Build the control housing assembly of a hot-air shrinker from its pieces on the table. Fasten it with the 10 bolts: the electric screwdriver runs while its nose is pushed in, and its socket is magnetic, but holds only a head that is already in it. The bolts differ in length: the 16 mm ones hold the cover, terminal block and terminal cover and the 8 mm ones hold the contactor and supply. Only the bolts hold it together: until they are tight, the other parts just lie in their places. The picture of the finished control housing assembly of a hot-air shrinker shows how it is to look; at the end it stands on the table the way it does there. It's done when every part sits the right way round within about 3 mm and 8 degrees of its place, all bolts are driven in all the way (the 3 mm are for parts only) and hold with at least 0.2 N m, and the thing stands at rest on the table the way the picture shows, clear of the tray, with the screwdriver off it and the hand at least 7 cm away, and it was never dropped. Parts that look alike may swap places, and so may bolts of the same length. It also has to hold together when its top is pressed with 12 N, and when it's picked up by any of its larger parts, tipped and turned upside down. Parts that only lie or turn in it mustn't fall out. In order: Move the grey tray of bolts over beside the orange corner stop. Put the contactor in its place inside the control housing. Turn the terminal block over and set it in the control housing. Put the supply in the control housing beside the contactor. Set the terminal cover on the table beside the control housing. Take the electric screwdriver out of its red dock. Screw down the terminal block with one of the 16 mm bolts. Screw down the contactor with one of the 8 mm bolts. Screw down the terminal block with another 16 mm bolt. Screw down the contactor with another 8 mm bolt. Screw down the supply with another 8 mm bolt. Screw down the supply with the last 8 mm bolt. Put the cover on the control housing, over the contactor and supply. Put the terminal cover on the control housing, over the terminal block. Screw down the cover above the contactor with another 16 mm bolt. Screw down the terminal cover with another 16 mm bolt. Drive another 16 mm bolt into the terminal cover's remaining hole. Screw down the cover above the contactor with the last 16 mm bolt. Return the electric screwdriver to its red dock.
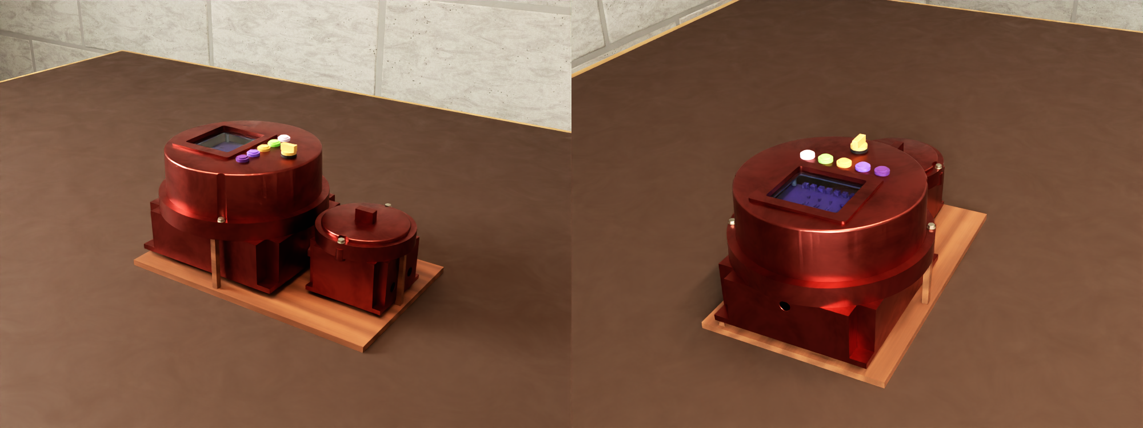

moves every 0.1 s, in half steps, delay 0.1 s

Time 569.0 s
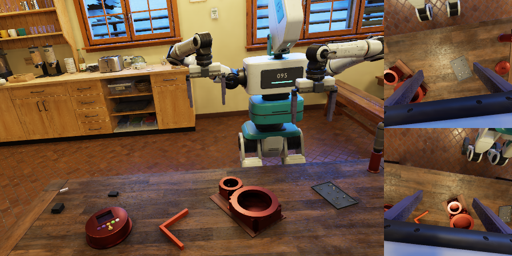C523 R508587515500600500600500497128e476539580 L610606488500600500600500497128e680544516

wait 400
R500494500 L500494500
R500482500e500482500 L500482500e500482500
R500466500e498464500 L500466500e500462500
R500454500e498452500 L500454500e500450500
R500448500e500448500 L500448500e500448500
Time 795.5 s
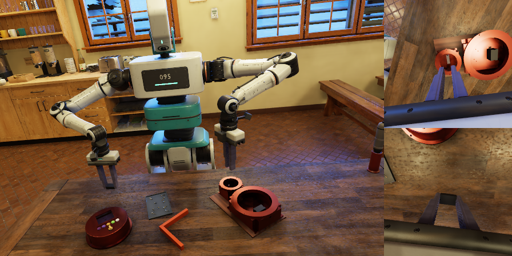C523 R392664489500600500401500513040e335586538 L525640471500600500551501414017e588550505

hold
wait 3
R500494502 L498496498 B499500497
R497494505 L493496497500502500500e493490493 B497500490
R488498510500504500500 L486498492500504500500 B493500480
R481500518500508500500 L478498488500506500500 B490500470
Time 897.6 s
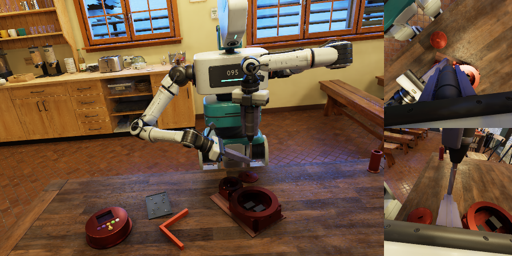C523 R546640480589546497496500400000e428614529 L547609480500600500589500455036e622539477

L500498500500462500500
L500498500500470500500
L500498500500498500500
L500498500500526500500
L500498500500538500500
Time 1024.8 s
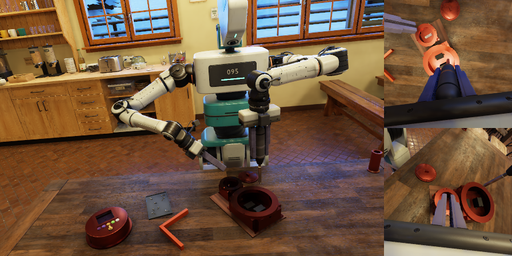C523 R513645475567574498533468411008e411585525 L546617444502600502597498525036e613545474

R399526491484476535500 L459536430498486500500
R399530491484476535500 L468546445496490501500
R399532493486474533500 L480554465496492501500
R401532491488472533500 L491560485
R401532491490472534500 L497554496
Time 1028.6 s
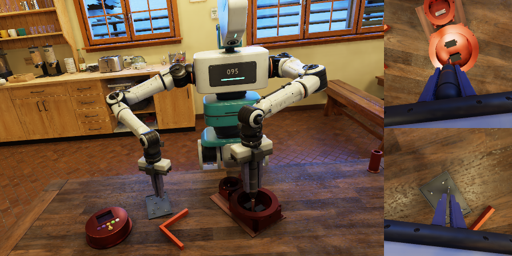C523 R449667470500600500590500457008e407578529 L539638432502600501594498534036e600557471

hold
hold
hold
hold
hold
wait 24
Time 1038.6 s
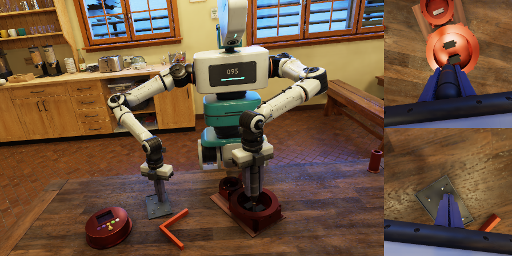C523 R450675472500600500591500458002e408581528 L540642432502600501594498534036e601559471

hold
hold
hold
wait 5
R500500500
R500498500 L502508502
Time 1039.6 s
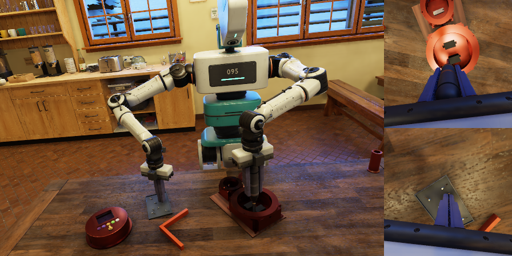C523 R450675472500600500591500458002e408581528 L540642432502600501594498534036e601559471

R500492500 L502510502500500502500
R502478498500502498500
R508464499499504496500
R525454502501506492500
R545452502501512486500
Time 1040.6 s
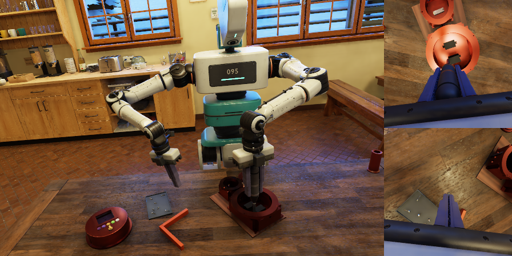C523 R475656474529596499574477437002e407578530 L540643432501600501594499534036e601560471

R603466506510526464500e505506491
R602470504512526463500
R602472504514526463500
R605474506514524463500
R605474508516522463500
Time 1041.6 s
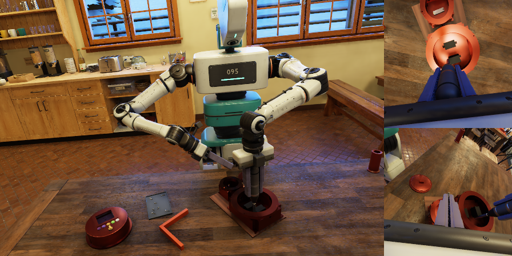C523 R532642477584555498517471406002e416594522 L540643432501600501594498534036e601560471

R596488505524514463500
R599492507526512463500 L500510500
R596496505524512463500
R590498506523510468500
R576500505521506472500
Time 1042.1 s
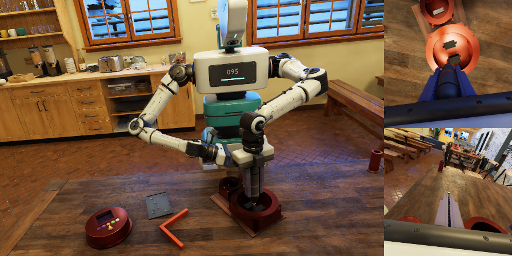C523 R561640479598521498499494400002e432613522 L540643432502600501594498534036e601560471

R553500503515504479500
R531500501508504488500
R512500500503502495500
hold
hold
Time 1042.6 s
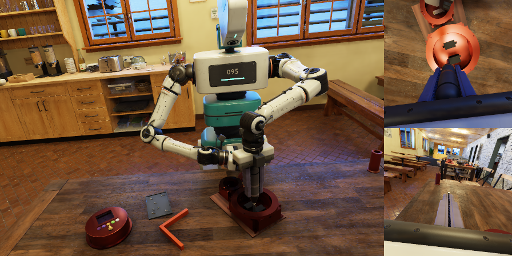C523 R567640479599514497497500400002e440620525 L540643432502600501594498534036e601560471

hold
hold
hold
hold
hold
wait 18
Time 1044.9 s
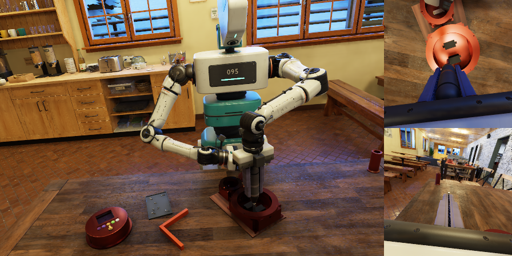C523 R567640479599514497497500400002e439620525 L540643432502600501594498534036e601560471

hold
hold
hold
hold
hold
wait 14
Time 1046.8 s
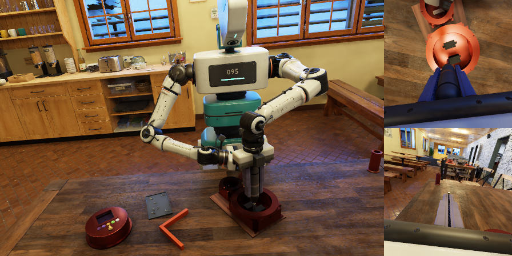C523 R567640479599514497497500400002e439620525 L540643432502600501594498534036e601560471

hold
hold
hold
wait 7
L500508502
L500504502
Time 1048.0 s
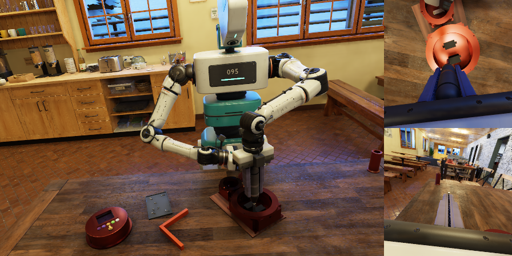C523 R567640479599514497497500400002e439620525 L540643432502600501594498534036e601560471

R500500500 L500500500
L500492500
L500482500
L500464500
L500444500
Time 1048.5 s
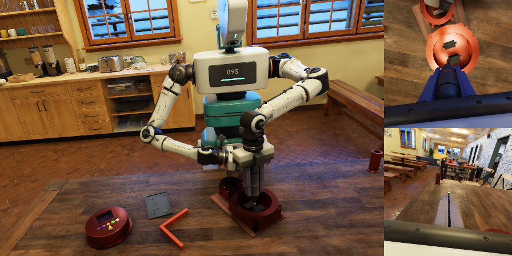C523 R567640479599514497497500400002e439620525 L540641432501600500594499534036e602558471

L498436500
L500434500
L500446500e502468502
Re500500498 L500466500
L500484500
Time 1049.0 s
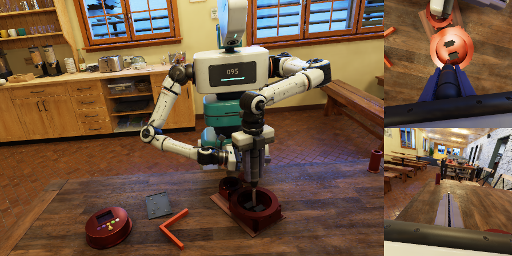C523 R567639479599513497497500400002e440620525 L540625432501600500594499534036e603551471

hold
hold
hold
hold
hold
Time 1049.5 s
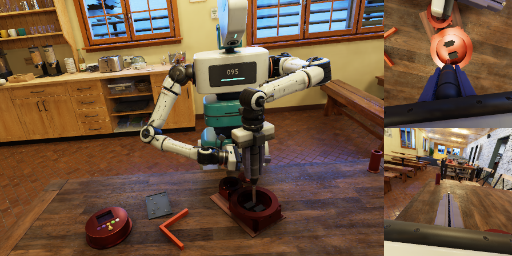C523 R567640479599514497497500400002e439620524 L540625432501600501594499534036e603551471

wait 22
L500496502
L506490509e513488502
L514482522
L525472540
L534464557
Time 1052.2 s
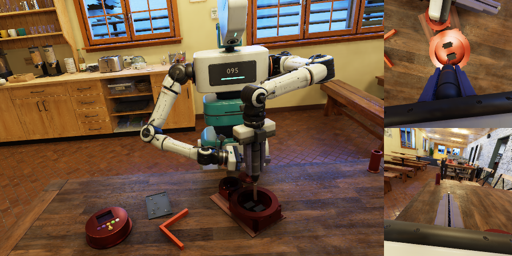C523 R567640479599514497497500400002e440619525 L543621437501600500594499534036e609548472

L540456566e564468519
L543452572
L545452573502500500500
L543450574
L544450576e558470530
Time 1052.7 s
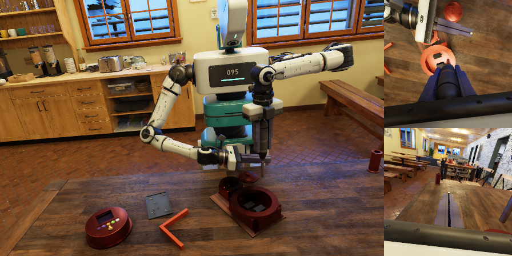C523 R567639479599514497497500400002e439620524 L555609456501600499594500534036e626540478

L544452576502500500500
L543454574
L542460568502500500500
L534476553
L523492539
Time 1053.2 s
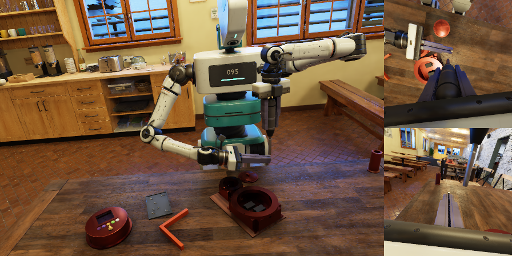C523 R567640479599514497497500400002e439620524 L566599474500600499594500534036e640535487

L512506520502500500500
L503512508
L500510502
L500504500
hold
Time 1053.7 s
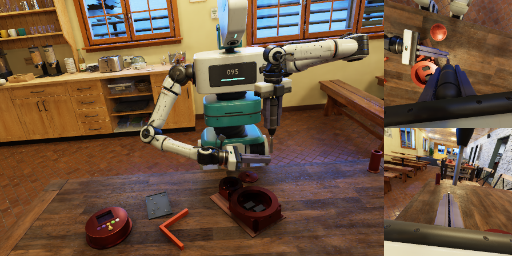C523 R567640479599514497497500400002e439620524 L567602477500600500594500534036e642537488

hold
L500498500
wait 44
L500500502500504500500
L499504506500514500500e500498502
L497508509500522500500
L496510511500524500500
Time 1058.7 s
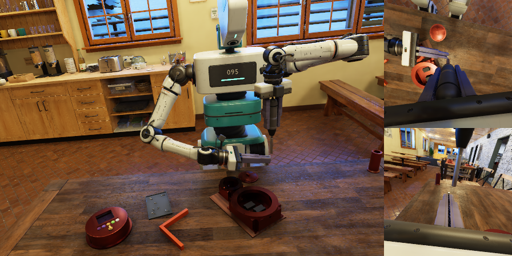C523 R567640479599514497497500400002e439620524 L567603478500600500596500527036e642537488

L497510509500524500500
L499510506500526500500
L499508504500528500500
L500504502500538500500
L500502502500540500500
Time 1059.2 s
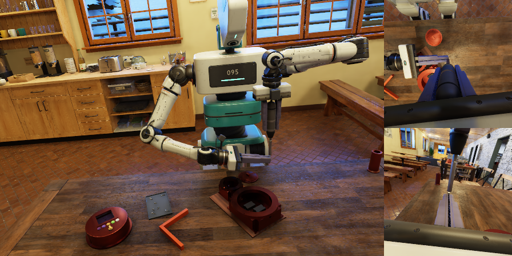C523 R567640479599514497497500400002e439620524 L567606480500600500600500496036e642540487

L500502502500524500500
L500502500500504500500
L500502500500486500500
R500498500 L500500500500484500500
L500500500500504500500e500494502
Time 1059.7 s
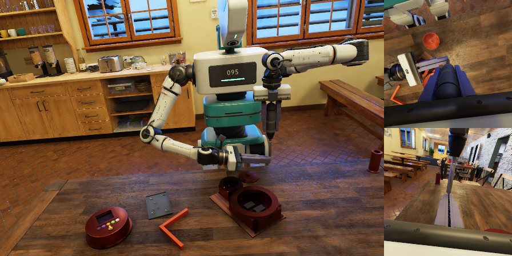C523 R567640479599514497497500400002e439620524 L567607480500600500600500493036e642541487

L500500500500522500500
L500500500500528500500
L500502500500520500500
L500502500500496500500
L500502500500478500500
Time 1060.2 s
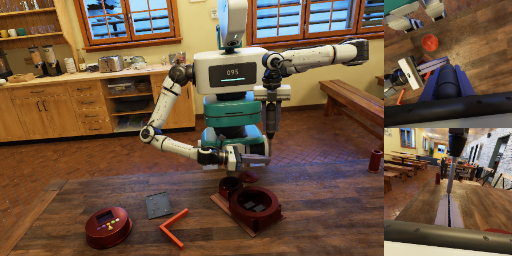C523 R567640479599514497497500400002e439620524 L567607480500600500597500477036e642541487

L498502500500476500500
L500502500500484500500
L500500500500500500500
L500500502500510500500
L500502502500508500500
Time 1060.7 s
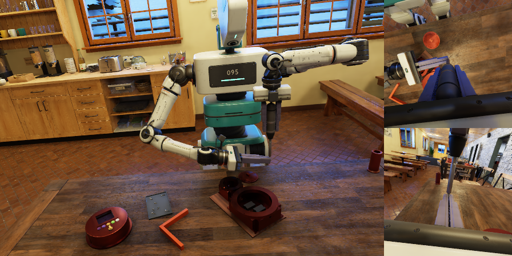C523 R567640479599514497497500400001e439620524 L567607480500600500599500488036e642540487

L500502500500504500500
hold
hold
hold
hold
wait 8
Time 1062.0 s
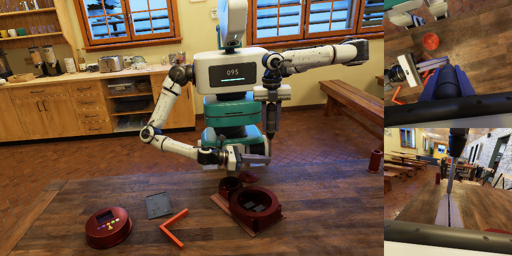C523 R567640479599514497497500400001e439620524 L567607480500600500599500486036e642541486

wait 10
L502496500
L502494500
hold
hold
hold
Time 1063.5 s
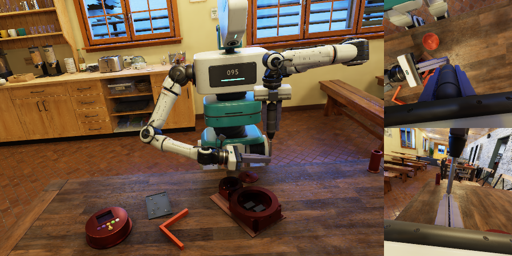C523 R567639479599514497497500400002e439620524 L567607480500600500599500486036e642541487

L500500500500494500500
L500500500500474500500
L500500500498466500500
L500500500498502500500
L500500500500544500500e502502498
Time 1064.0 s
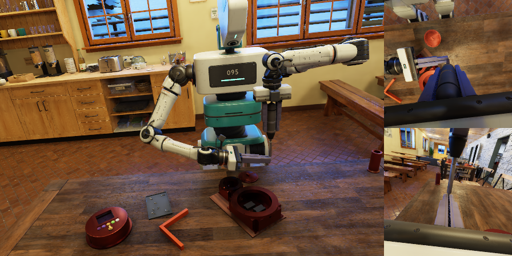C523 R567640479599514497497500400002e439620524 L567607480500600500600500491036e642540487

L500500500502558500500
L500500502500544500500
L500500502500500500500
L500500500500460500500
L500500500500450500500
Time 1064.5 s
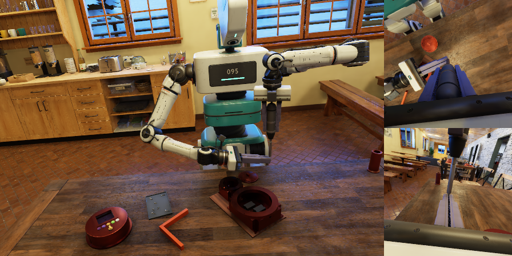C523 R567640479599514497497500400002e439620524 L567607480500600500598500481036e642541486

L500500500500464500500
L500500500500498500500
L500502500500522500500
L500502500500518500500e498498500
hold
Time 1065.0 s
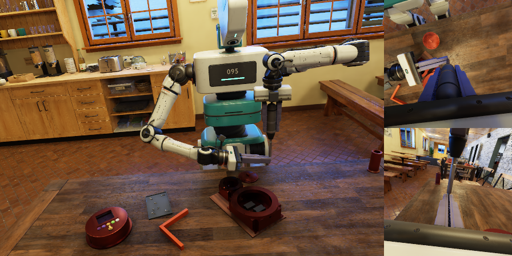C523 R567640479599514497497500400002e439620524 L567607479500600500599500486036e642541487

R500496500500500498500
hold
hold
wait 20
L500498500
L500496500
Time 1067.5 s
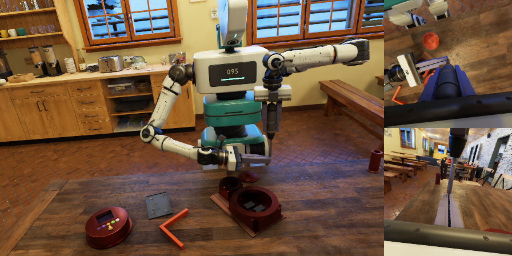C523 R567640479599514497497500400002e439620524 L567607479500600500599500486036e642540487

L500492500
L500486498
L499480494
L496476491
L497480492
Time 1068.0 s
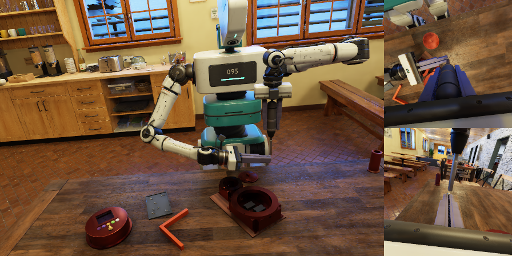C523 R567639479599513497497500400002e440620525 L567604478500600500599500486036e642539487

L499488494
L499492496
hold
hold
hold
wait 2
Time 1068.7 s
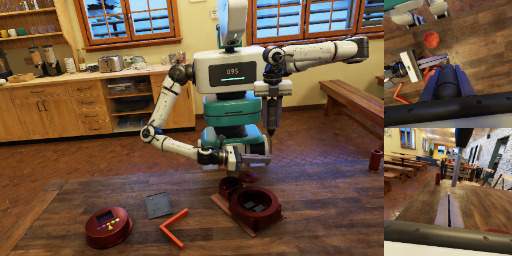C523 R567639479599513497497500400002e440620525 L567602477500600500599500486036e642538487

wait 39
L500500502500502500500
L501504504500510500500
L501508506500520500500
L501510508500522500500
L501510508500522500500
L501508504500522500500
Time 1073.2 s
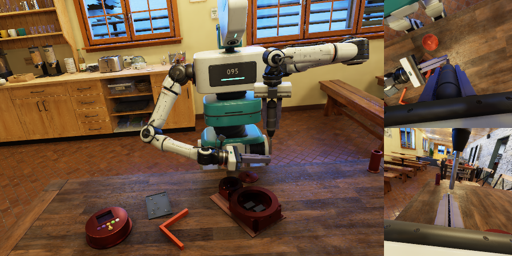C523 R567639479599513497497500400002e440620525 L567604479500600500596500472036e642541487

L500508502500526500500
L500506502500534500500
L500504500500536500500
L500502500500522500500
L500502500500504500500
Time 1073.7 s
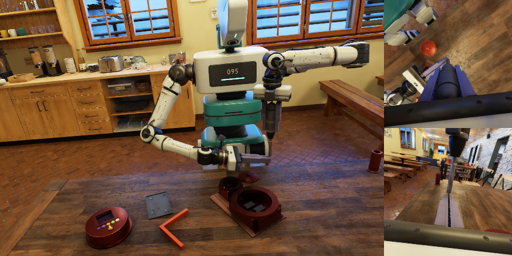C523 R567640479599513497497500400002e439620525 L567607479500600500584500446036e642543486

L500500500500484500500e500492502
L500500500500468500500
L500500500500462500500
L500500500500462500500
L500500500500462500500
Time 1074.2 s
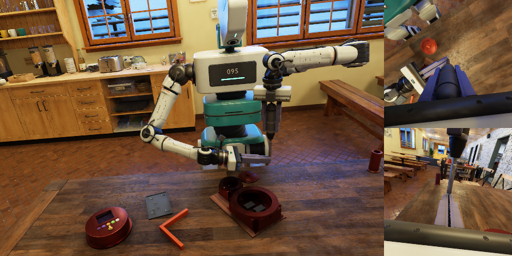C523 R567640479599514497497500400002e440620525 L567607479500600500594501466036e642542486

L498500502500462498500
L498500502500462498500
L500498500500462500500
L500498500500464500500e501490506
L500498500500464500500
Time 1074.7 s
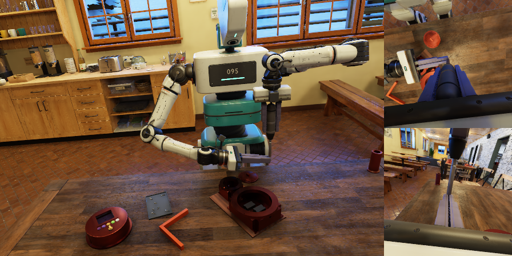C523 R567640479599513497497500400001e439620524 L567607479500600500600500506036e642540487

L500498500500462500500
L500498500500462500500
L500498500500462500500
L500498500500464500500
L498498500500464500500
